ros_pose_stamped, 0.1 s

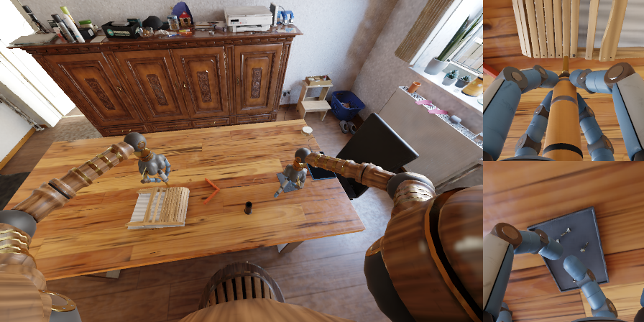R 619 -407 35, 0 -1 -100, 85 53 0, 8, tips 0 -14 163, 146 0 158, 0 14 163, -144 0 160. L 677 348 193, 2 -4 -100, -64 77 -4, 23, tips 0 25 178, 22 -1 178, -1 -18 180, -21 -1 178. Base. Camera 112 -11 991, 61 -9 -79, -14 -99 0
right_pose: {position: {x: 0.6187, y: -0.4069, z: 0.0354}, orientation: {x: 0.487, y: 0.873, z: -0.004, w: 0.003}}
right_gripper: {position: 0.0085}
right_thumb: {thumb_x: 0.0000, thumb_y: -0.0143, thumb_z: 0.1626}
right_index: {index_x: 0.1460, index_y: 0.0000, index_z: 0.1575}
right_middle: {middle_x: 0.0004, middle_y: 0.0138, middle_z: 0.1628}
right_ring: {ring_x: -0.1437, ring_y: -0.0001, ring_z: 0.1597}
left_pose: {position: {x: 0.6770, y: 0.3475, z: 0.1933}, orientation: {x: -0.338, y: 0.941, z: -0.022, w: 0.004}}
left_gripper: {position: 0.0233}
left_thumb: {thumb_x: 0.0000, thumb_y: 0.0246, thumb_z: 0.1780}
left_index: {index_x: 0.0216, index_y: -0.0007, index_z: 0.1783}
left_middle: {middle_x: -0.0007, middle_y: -0.0183, middle_z: 0.1796}
left_ring: {ring_x: -0.0210, ring_y: -0.0010, ring_z: 0.1785}
base: {forward: 0.0000, left: 0.0000, turn_left: 0.000}

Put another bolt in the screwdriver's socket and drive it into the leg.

right_pose: {position: {x: 0.6187, y: -0.4068, z: 0.0354}, orientation: {x: 0.487, y: 0.873, z: -0.004, w: 0.003}}
right_gripper: {position: 0.0084}
right_thumb: {thumb_x: 0.0000, thumb_y: -0.0141, thumb_z: 0.1634}
right_index: {index_x: 0.1462, index_y: 0.0000, index_z: 0.1579}
right_middle: {middle_x: 0.0004, middle_y: 0.0141, middle_z: 0.1630}
right_ring: {ring_x: -0.1472, ring_y: -0.0001, ring_z: 0.1562}
left_pose: {position: {x: 0.6772, y: 0.3472, z: 0.1920}, orientation: {x: -0.338, y: 0.941, z: -0.022, w: 0.005}}
left_gripper: {position: 0.0086}
left_thumb: {thumb_x: -0.0030, thumb_y: 0.0057, thumb_z: 0.1671}
left_index: {index_x: -0.0134, index_y: 0.0012, index_z: 0.1534}
left_middle: {middle_x: -0.0006, middle_y: 0.0087, middle_z: 0.1626}
left_ring: {ring_x: 0.0100, ring_y: -0.0020, ring_z: 0.1575}
base: {forward: 0.0000, left: -0.0001, turn_left: 0.000}
